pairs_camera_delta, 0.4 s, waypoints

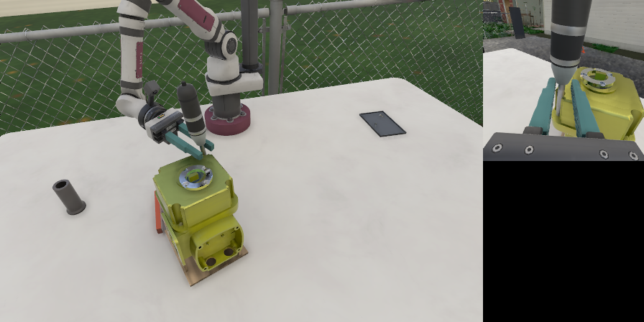R -82 -24 573, 78 49 -39, -62 56 -54, 24. Camera 561, -4 -76 -65

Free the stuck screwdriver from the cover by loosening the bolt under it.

position x=+0 y=+0 z=+0 rotation rx=+0.6 ry=+12.0 rz=+10.3
